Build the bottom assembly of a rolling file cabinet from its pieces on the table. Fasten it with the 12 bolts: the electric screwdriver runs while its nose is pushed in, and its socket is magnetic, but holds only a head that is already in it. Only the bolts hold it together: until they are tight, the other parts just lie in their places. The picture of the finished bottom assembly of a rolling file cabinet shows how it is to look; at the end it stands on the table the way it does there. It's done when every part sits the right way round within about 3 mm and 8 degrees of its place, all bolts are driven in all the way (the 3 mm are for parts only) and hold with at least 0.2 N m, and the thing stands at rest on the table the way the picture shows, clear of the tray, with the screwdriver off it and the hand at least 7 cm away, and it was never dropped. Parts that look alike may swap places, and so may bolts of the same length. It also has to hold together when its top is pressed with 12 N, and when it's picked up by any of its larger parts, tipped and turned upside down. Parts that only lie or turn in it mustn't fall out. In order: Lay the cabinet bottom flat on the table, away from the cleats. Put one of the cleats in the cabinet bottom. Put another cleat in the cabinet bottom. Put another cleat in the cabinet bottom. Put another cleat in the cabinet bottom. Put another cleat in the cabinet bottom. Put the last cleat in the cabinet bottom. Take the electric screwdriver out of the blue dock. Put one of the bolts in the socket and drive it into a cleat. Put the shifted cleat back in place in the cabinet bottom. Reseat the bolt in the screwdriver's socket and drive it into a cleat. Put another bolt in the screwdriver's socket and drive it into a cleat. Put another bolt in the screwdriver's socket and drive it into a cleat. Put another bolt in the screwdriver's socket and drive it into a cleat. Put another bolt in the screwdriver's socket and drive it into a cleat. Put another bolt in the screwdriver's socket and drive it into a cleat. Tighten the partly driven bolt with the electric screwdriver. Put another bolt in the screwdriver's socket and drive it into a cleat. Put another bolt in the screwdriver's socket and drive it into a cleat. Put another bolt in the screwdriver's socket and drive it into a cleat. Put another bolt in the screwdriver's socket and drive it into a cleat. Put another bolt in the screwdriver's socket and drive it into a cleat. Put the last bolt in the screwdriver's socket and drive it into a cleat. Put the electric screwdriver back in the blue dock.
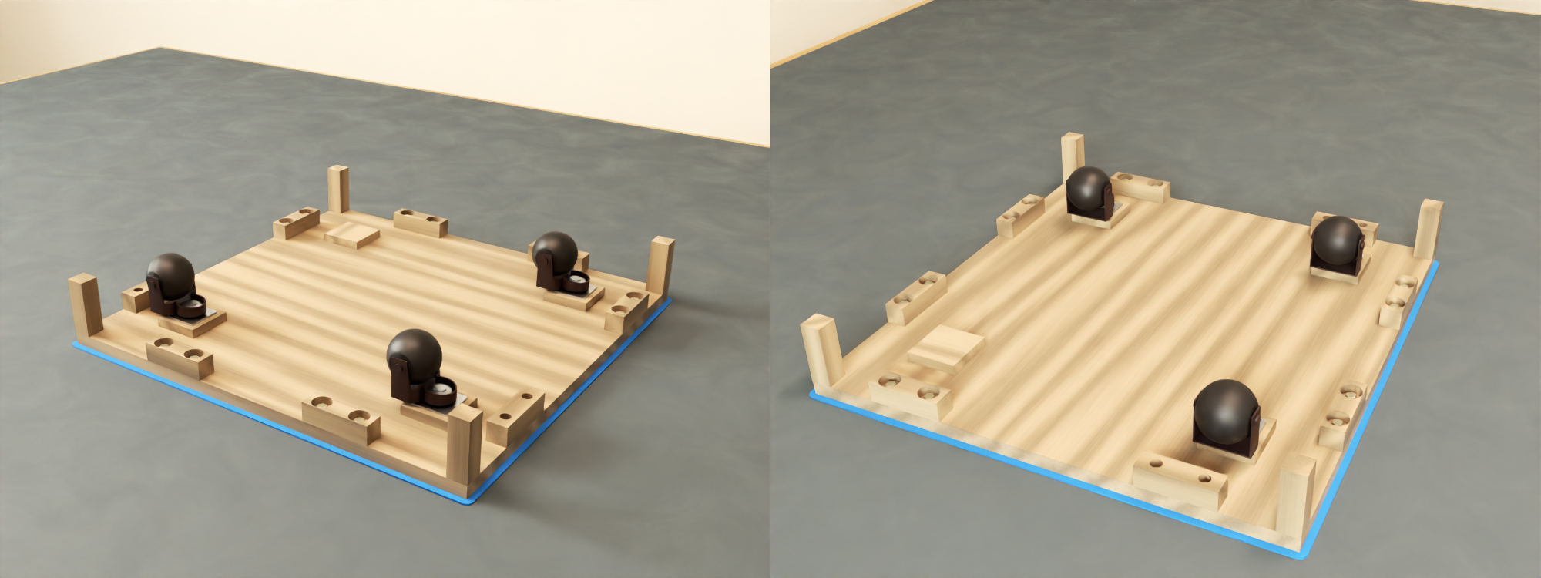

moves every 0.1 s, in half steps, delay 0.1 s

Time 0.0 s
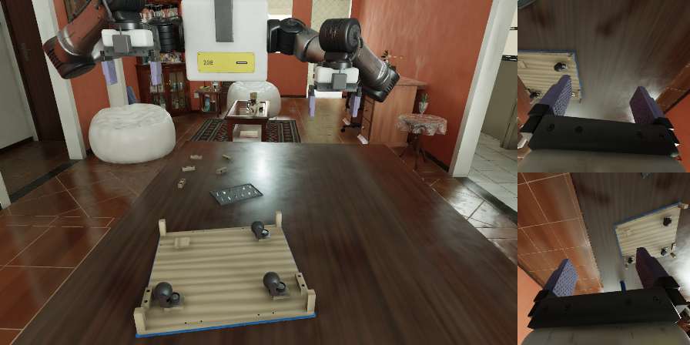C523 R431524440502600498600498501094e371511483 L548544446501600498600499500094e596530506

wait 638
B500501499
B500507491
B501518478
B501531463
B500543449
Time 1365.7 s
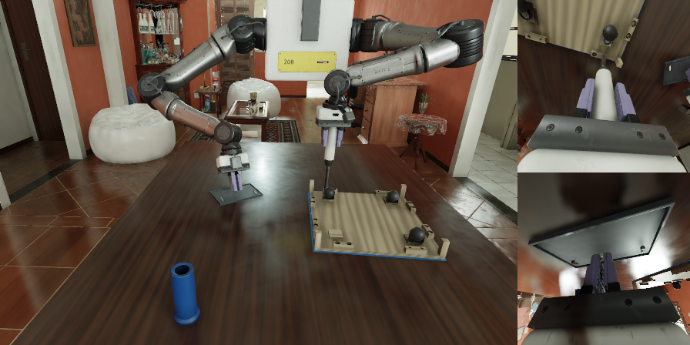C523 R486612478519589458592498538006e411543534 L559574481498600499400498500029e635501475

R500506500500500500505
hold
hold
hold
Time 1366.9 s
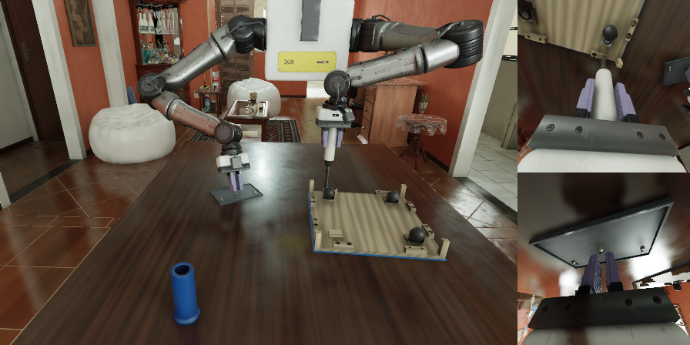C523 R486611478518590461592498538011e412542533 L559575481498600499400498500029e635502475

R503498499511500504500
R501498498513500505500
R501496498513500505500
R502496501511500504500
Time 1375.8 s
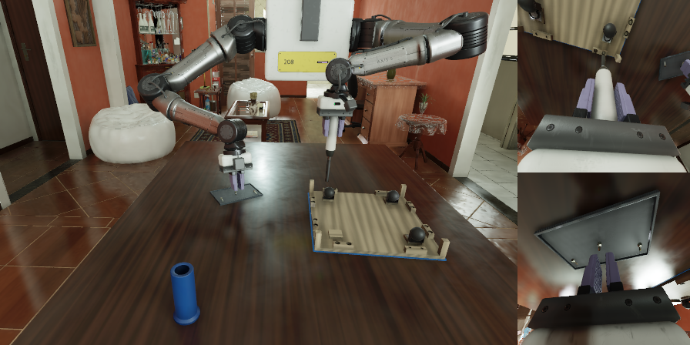C523 R486609477511597478593498537011e415542525 L559567482498600499400498500029e637497475

R496508499500514500500
R498508499500514500500
R499506497500514500500
R499506497500514500500
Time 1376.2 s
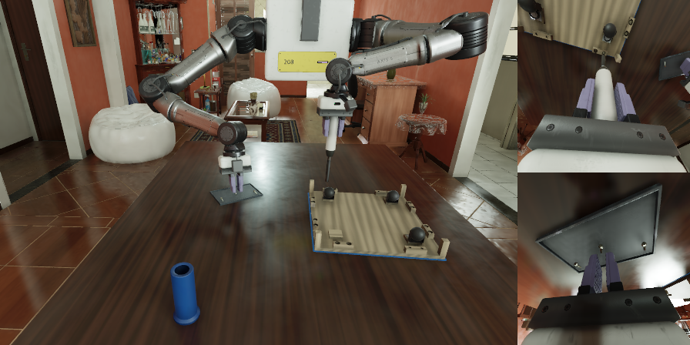C523 R486611477509597477596498528011e416544526 L559567482498600499400498500029e637497475

R499508497500514500500
R496510499500512500500
R497508497500510500500
R499508497500508500500
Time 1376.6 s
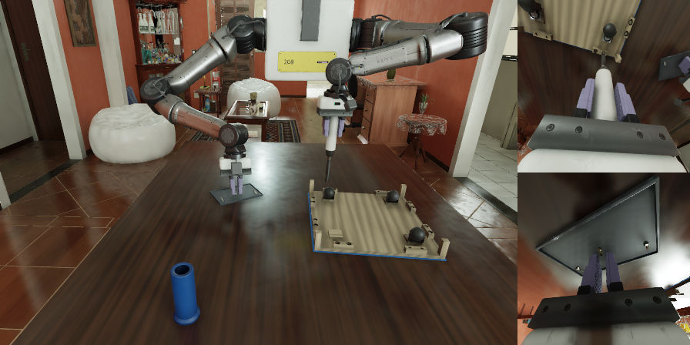C523 R486613477506597477598498518011e417545526 L560567482498600499400498500029e637497475

R499508497
R498508499
hold
hold
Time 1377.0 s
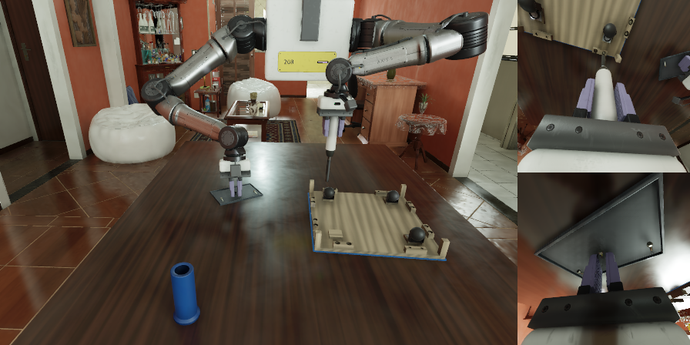C523 R485614476506597476599498515011e417546526 L560567482498600499400498500029e637497475

R500502500499500502489
hold
hold
hold
hold
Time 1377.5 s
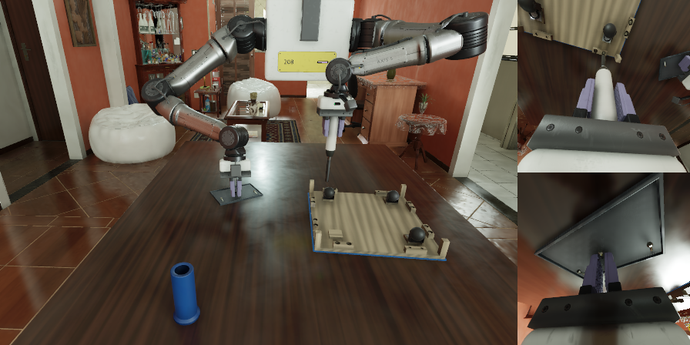C523 R485614476505597476599498515003e417546526 L559567482498600499400498500029e637497475

hold
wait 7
R500498500
R500486500
R503474499
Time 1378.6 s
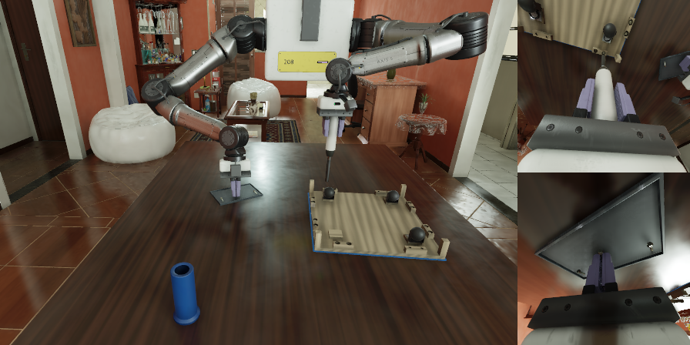C523 R485614476505597476599499515002e417546526 L560567482498600499400498500029e637497475

R501468498
R501474498
R500486500
R500496500
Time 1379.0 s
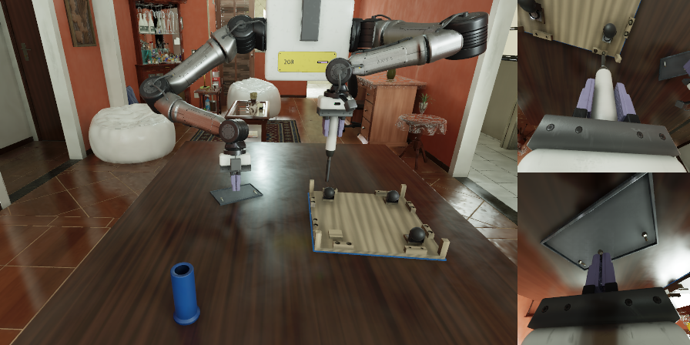C523 R485609476505597476599499515002e416544526 L559567482498600499400498500029e637497475

hold
hold
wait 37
R504494495507508498500
R506488487515520499500
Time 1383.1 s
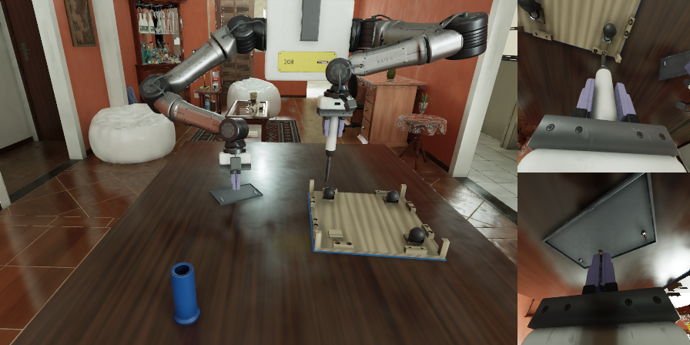C523 R485608476505597476599499515002e416544526 L560567482498600499400498500029e637497475

R510484478526536498500
R514480473535546497500
R517480476540550495500
R519480477539552492500 L501496498
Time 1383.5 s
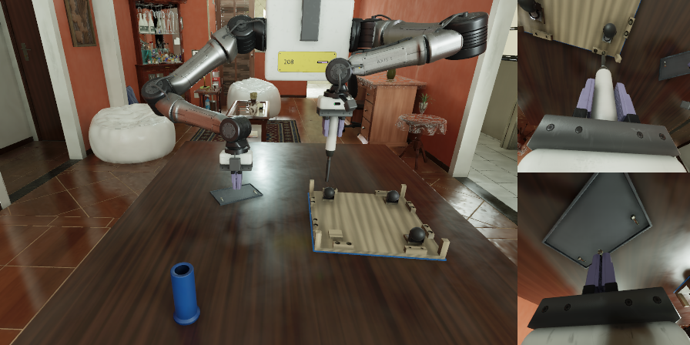C523 R487605473503600492600496492002e420545520 L560567482498600499400498500029e637497475

R518484479537552490500 L501480498
R520486477537552485500 L499460497
R522488478536552481500 L499436497
R524488481533552478500 L497420497e503446503
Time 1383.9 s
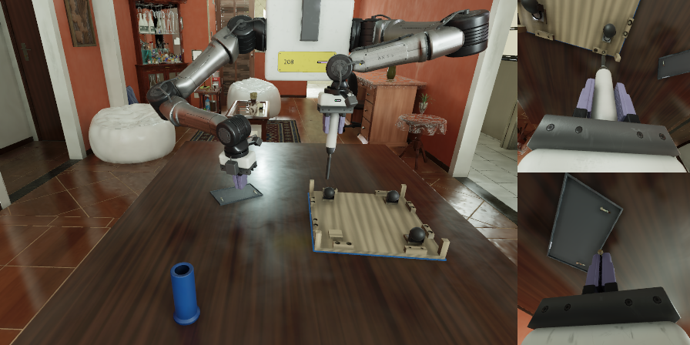C523 R492601467512598517589496455002e427547513 L560563481498600499400498500029e637494475

R523490483530552474500e514516503 L482424490
R524490481529552472500 L463440479500502500500
R524492481526552469500 L441468469e446482486
R524486479522552467500 L426480457499502502500
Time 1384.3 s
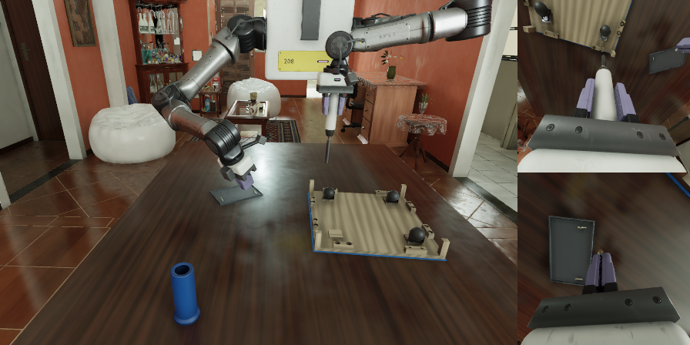C523 R497599463538588529566496425002e430551513 L556549479498600499400498501029e635486475

R526490479520552467500 L420494451499504502500
R529490478517552463500 L419494447
R528496480511552462500 L418496444498504499500
R526498479509552461500 L416494443e413502489
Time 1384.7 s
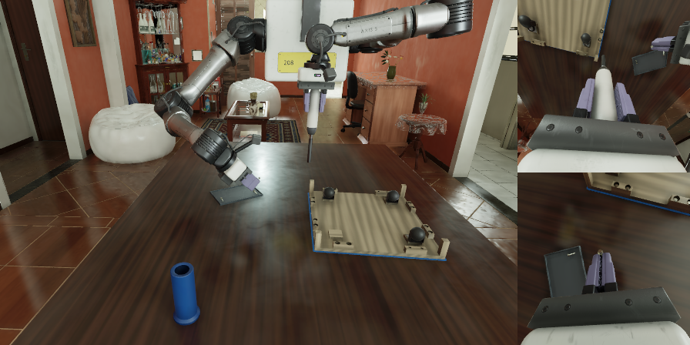C523 R502596458567571521533497406002e431556518 L540546470497600499400497503029e620485471

R528500480505552461500 L416496443500504500500
R531502479502550463500 L418498442
R527502482500542468500 L426502451499504502500
R519502488498532474500 L433500460
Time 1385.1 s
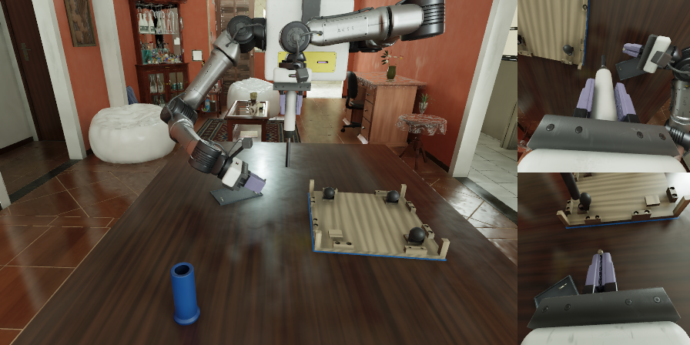C523 R507596453587549496497498400002e432563528 L523546458498600500400498505029e602487470

R509500493499520485500 L452504473
R503500497 L474508483498500499500e470502502
Re502500501 L492508493
L499504496e497498501
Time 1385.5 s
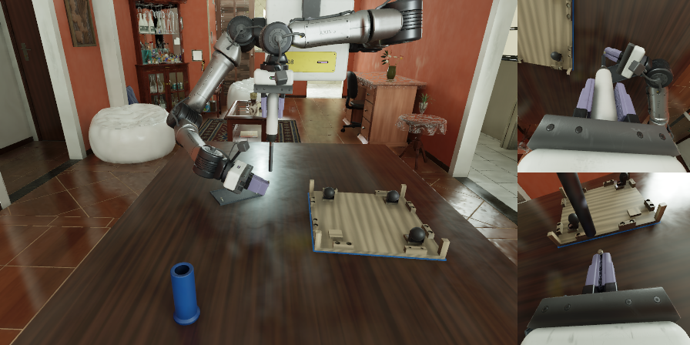C523 R509596452591538482480499402002e435567534 L513547453497600499400497507029e591489470

hold
hold
hold
hold
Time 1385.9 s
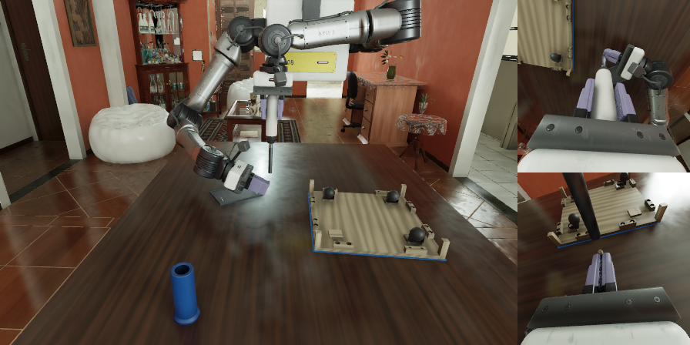C523 R509596452591538482481499402002e435568534 L513547452497600499400497507029e591489471

hold
hold
hold
hold
hold
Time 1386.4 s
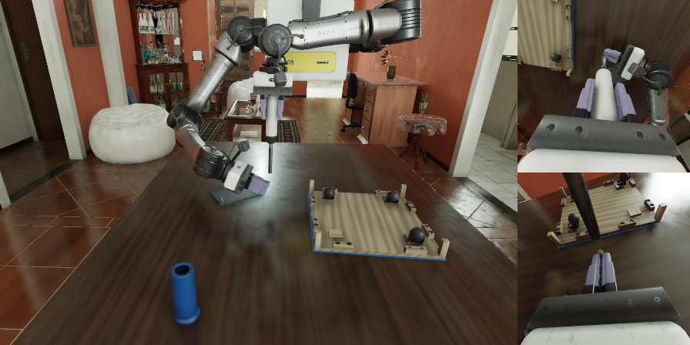C523 R509596451591538482481499402002e435568534 L513547452497600499400498507029e591489471

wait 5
L500502500
L500512500
L498522499
L498524499
L497520501
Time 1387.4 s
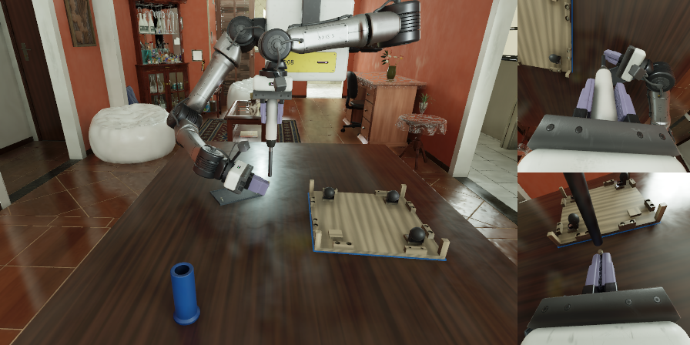C523 R509596451591538482481499402002e435568534 L513551452497600499400498507029e591491470

hold
hold
hold
hold
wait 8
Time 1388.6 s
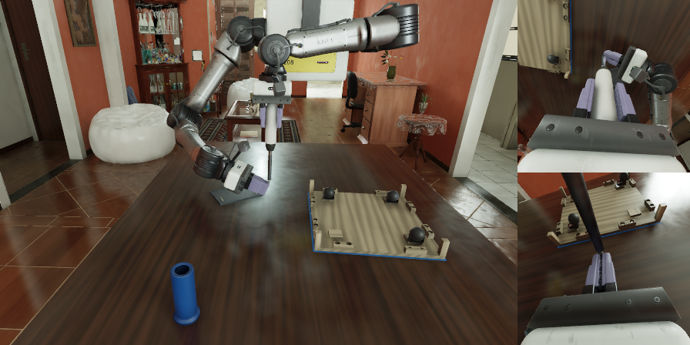C523 R509596451591538482481499402002e435568534 L513553452497600499400498507029e590492470

L500502500
hold
L500504500
L500502500
R501498498500496500500 L500502500
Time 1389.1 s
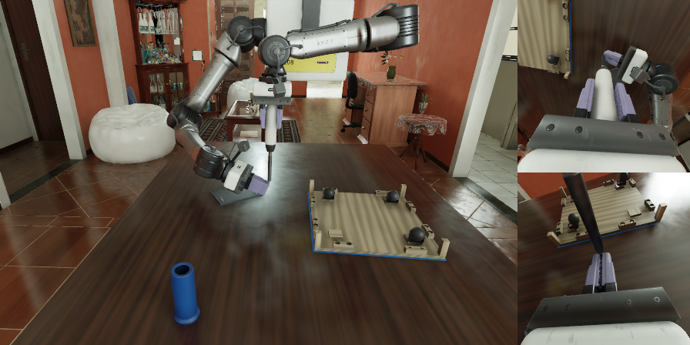C523 R509596451591538482481499402002e435568534 L513553452497600499400498507029e590493470

R501498498500492500500
R501496498500490500500
R500496500498492499500
R500496500499500497500
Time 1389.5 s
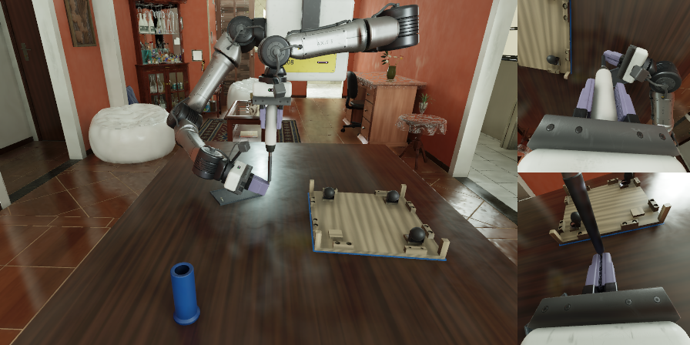C523 R509596451591539487486499401002e435567532 L513553452497600499400498507029e590493470

R500498500501508498500
R500498500500512500500
R500496500500512500500
R500496500500512500500
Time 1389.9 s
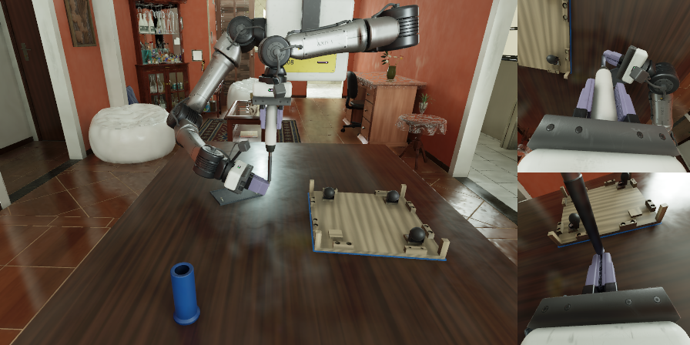C523 R510595451591538482481498402002e435568533 L513554452497600499400497507029e590493470

R500498500500512500500
R500498500500504500500
R500500500499496497500
R501498498499492497500
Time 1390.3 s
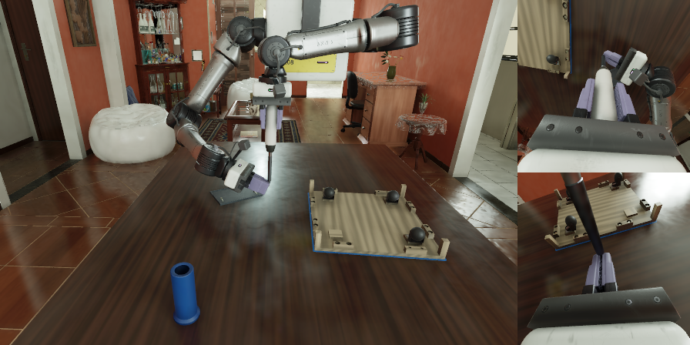C523 R510595452589538477476499403002e434568535 L513554453497600499400497507029e590493470

R501498498500490500500
hold
hold
hold
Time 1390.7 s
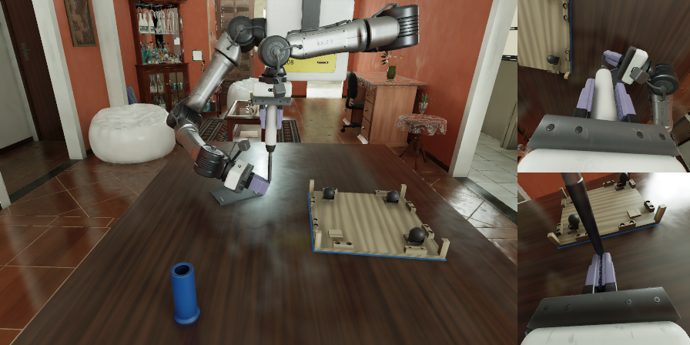C523 R510595451591538482481499402002e435568533 L513553452498600499400498507029e590493470

hold
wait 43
R498500499500500500515
R498500499500500500508
hold
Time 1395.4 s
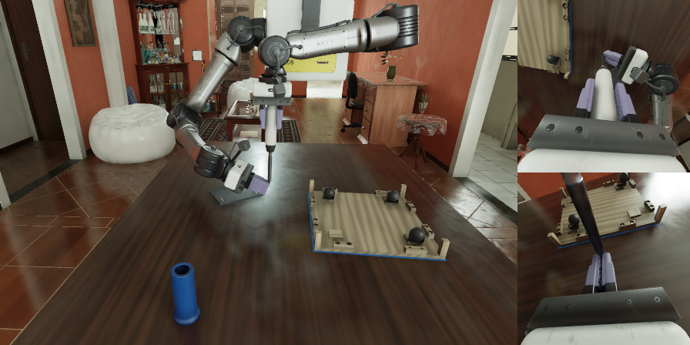C523 R510595451591538482481499402002e435568533 L513553452497600499400498507029e590493470

hold
hold
R500500500
R494500500
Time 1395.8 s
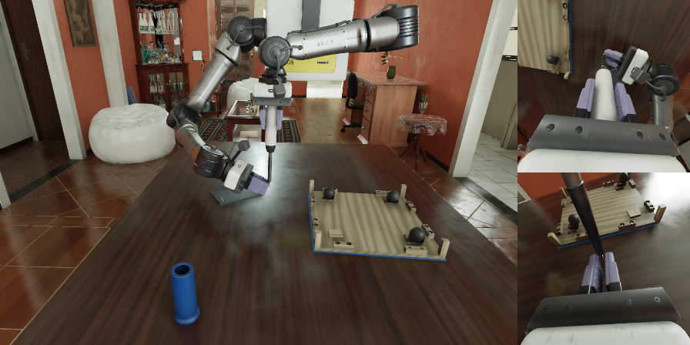C523 R510595451591538482481499402009e435568533 L513554452497600499400498507029e590493470

R475500504
R457500508501494504500
R451498513499478515500
R456494510498462525500 L506498502
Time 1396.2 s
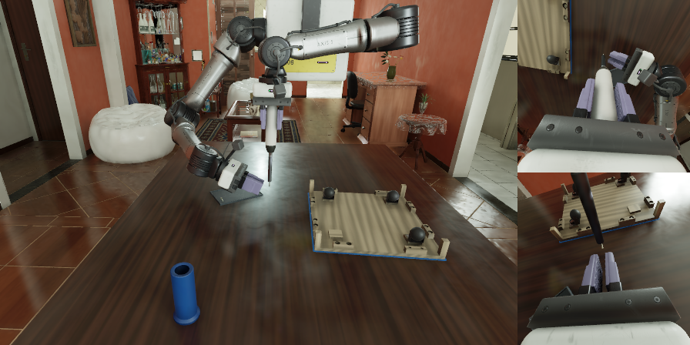C523 R504595453590540485484499401009e432566534 L513554453497600499400498507029e590493470

R464494507498450531500 L526498511
R471494505497446533500 L549498523
R475496506495444534500 L575498541500498500500e578484495
R475500506492444535500 L590500552500496500500
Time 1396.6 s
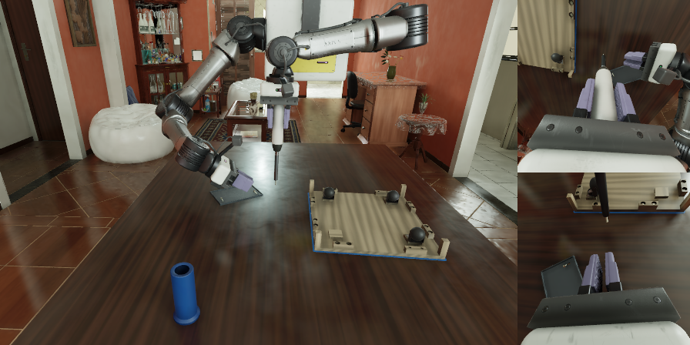C523 R497594454580558513518496402009e429558525 L519554456497600498400497507029e596492470

R473500505488444534500 L597502555
R475502506484444533500 L598504553503496499500e597490508
R477502507481444530500 L599502551503496499500
R479504505478444528500 L599500551
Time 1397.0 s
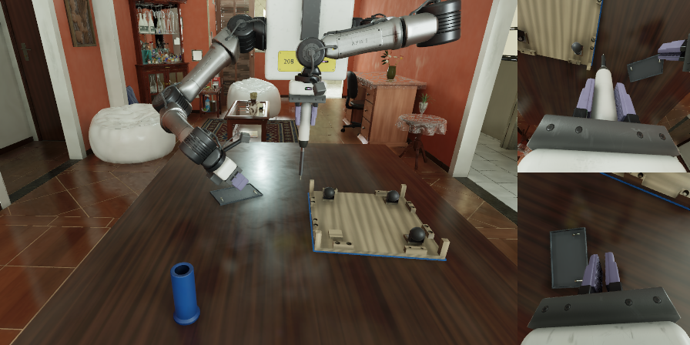C523 R492594456554577533556497417009e431551514 L539554467497600499400497504029e615490470

R479504505476446526500 L599500551500496500500
R479502505473446522500 L595500550e591490529
R479504505472446520500 L586508546503496499500
R479506505471444517500 L567520538
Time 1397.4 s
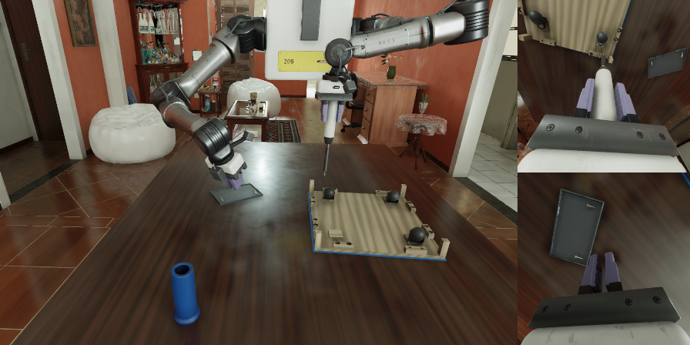C523 R488596458526590534584496445009e431546509 L558555477497600498400497502029e635488475

R480504508468444514500 L542536525
R482508511467446510500 L519550511
R482508511466446507500 L505554504500500500500
R483508511467446503500 L501546498
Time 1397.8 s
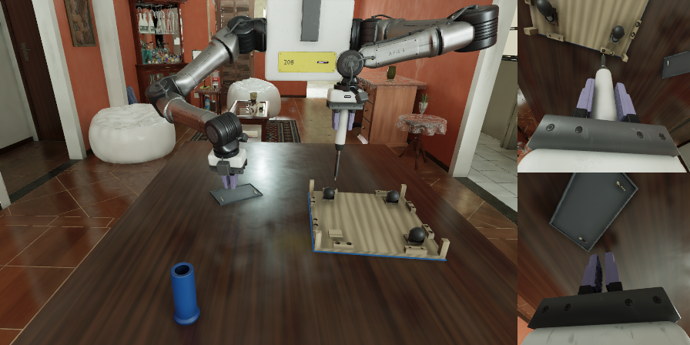C523 R484597460507598518598496482009e427544510 L566563481498600499400498501029e644492478

R483508511466446501500 L501526498
R483512513465446496500
R482516515467446493500
R482518515469448491500
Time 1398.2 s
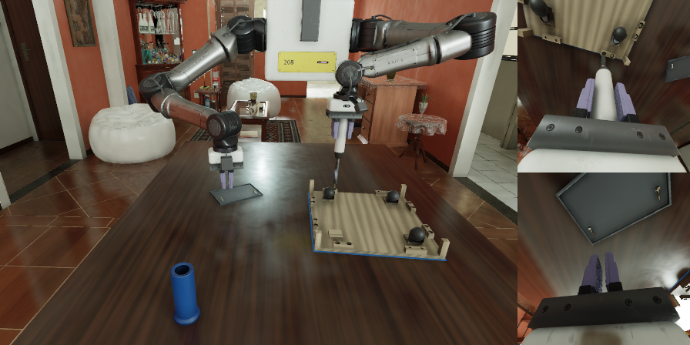C523 R479600463504600495597497522009e420541516 L566568481498600499400498501029e643497478

R487522513474456491500
R492528510479466493500
R496538507487480495500
R499538504
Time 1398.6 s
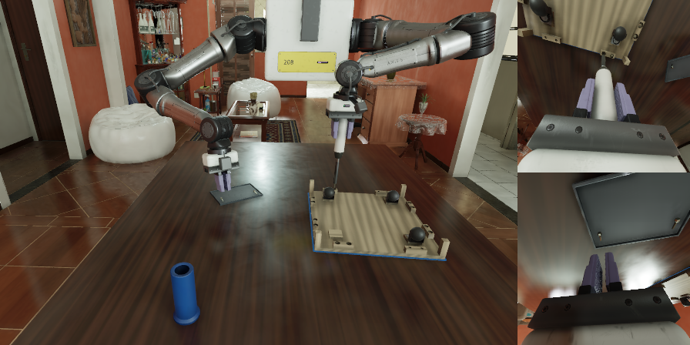C523 R477605466513597481587498550009e413539524 L566568481497600499400498501029e643496478

R499524502
hold
hold
hold
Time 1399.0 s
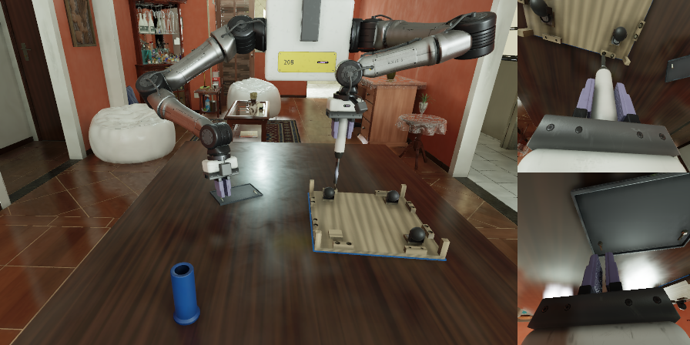C523 R476609466514597480586499551009e414540526 L566568481498600499400498501029e643496478

hold
hold
hold
hold
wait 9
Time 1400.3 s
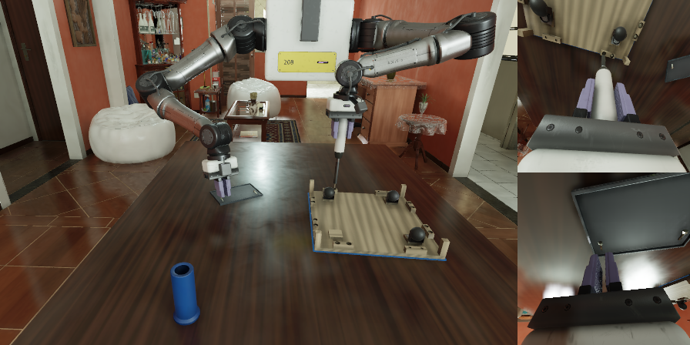C523 R476609466514597480586499551009e414540526 L566568481498600499400498501029e643496478

hold
hold
hold
hold
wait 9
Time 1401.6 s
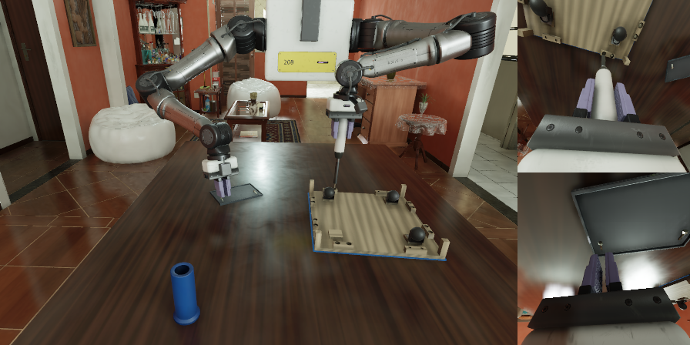C523 R476609466514597480586499551009e414540526 L566568481498600499400498501029e643496478

hold
hold
hold
hold
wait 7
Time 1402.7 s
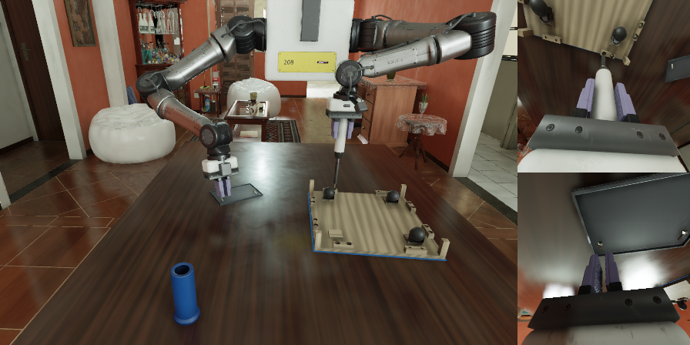C523 R476609466514597480586499551009e414540526 L566568481498600499400498501029e643496478

hold
L500500500
L499506497
L499512497
hold
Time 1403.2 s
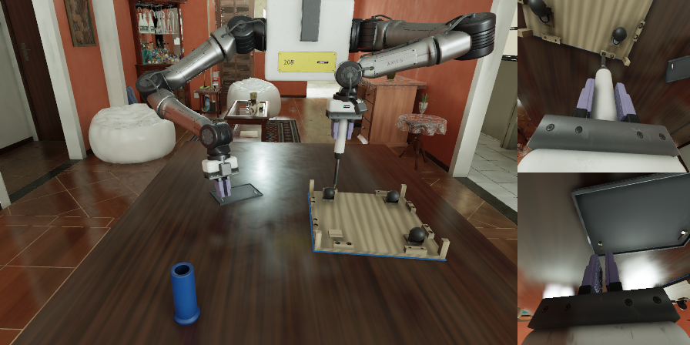C523 R476609466514597480586498551009e414540526 L566569481498600499400498501029e643497478

hold
hold
hold
hold
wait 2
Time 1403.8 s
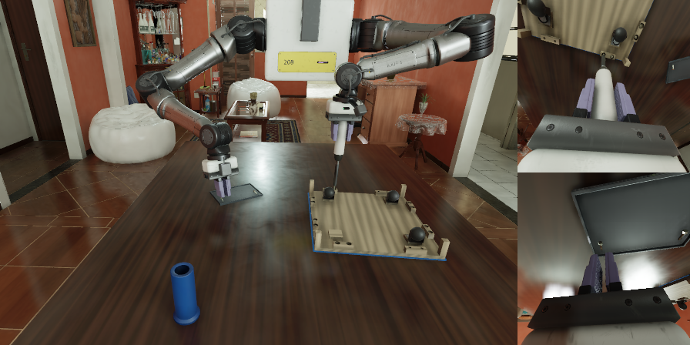C523 R476609466514597480586499551009e414540526 L566570481498600499400498501029e643498478

L499500497
hold
L498502499
L500502500
L500502500
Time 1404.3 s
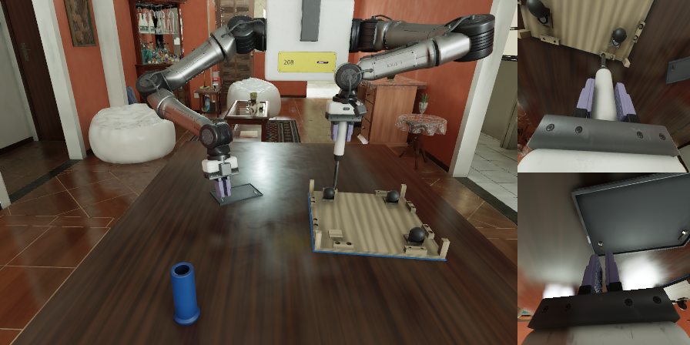C523 R476609466514597480586499551009e414540526 L566570481498600499400498501029e643498478

L498502499
L498502499
L500502500
L502502501
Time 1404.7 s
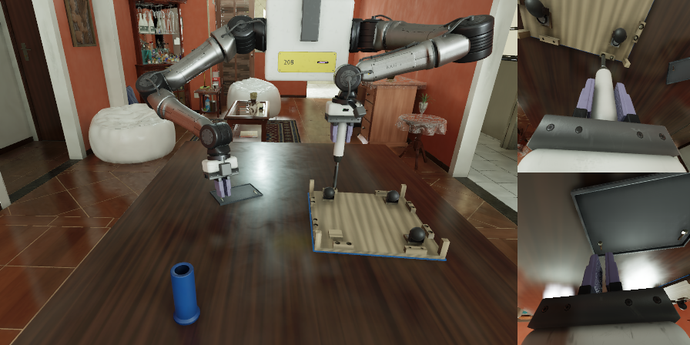C523 R476609466514597480586498551009e414540526 L566571481498600499400498501029e642498477

L502502501
hold
hold
hold
hold
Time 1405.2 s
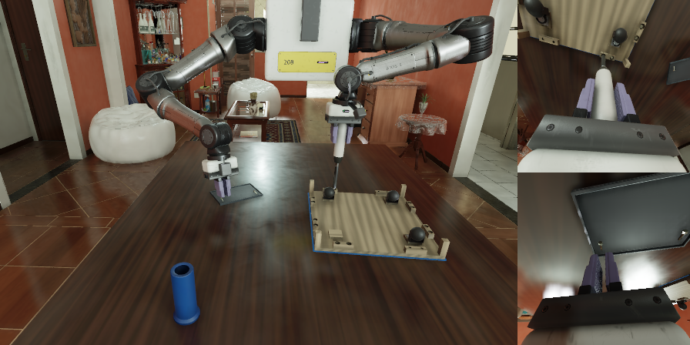C523 R476609466514597480586499551009e414540526 L566572481498600499400498501029e643499478

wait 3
L500500500
L498502499
L498504499
L501504498
L501504498
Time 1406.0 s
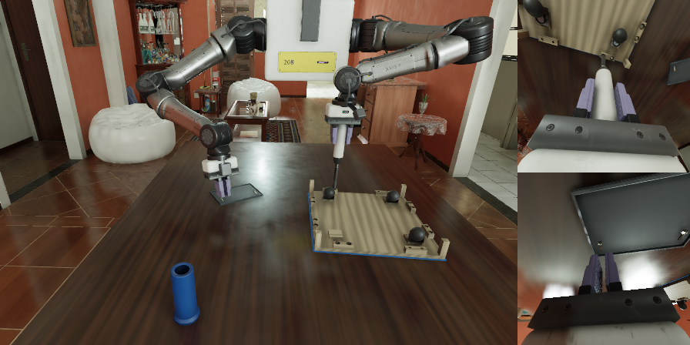C523 R476609466514597480586499551009e414540526 L566572481498600499400498501029e642499477

hold
L500502500
hold
hold
hold
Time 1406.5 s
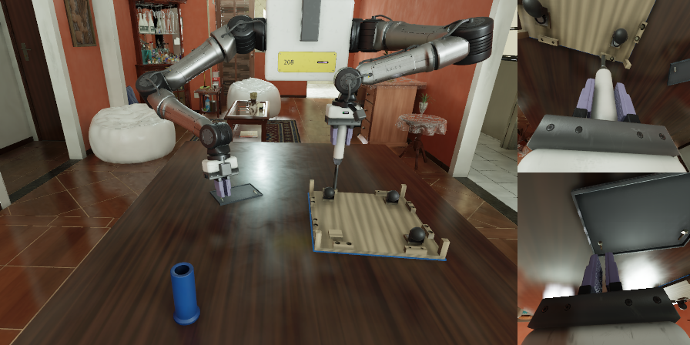C523 R476609466514597480586499551009e414540526 L566573481498600499400498501029e642500478

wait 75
L501504498
L501506498
L501508498
L500510500
hold
